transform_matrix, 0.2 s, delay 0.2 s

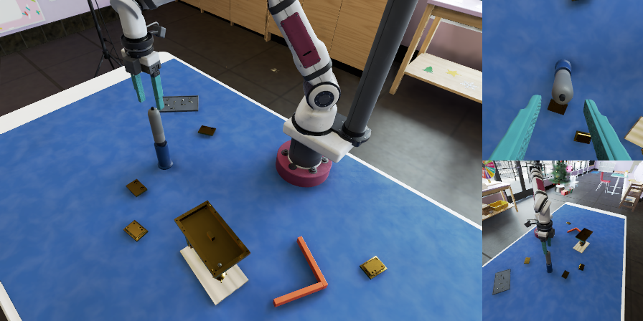R 297 -320 246, 1 -1 -100, -23 97 -1, 52. Camera 628 296 724, -51 -46 -73, -68 73 2
matrix: -0.973 -0.231 0.006 0.297 -0.231 0.973 -0.008 -0.320 -0.004 -0.009 -1.000 0.246; gripper: 0.052

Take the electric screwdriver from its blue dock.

matrix: -0.975 -0.222 0.005 0.297 -0.222 0.975 -0.007 -0.320 -0.004 -0.008 -1.000 0.184; gripper: 0.050
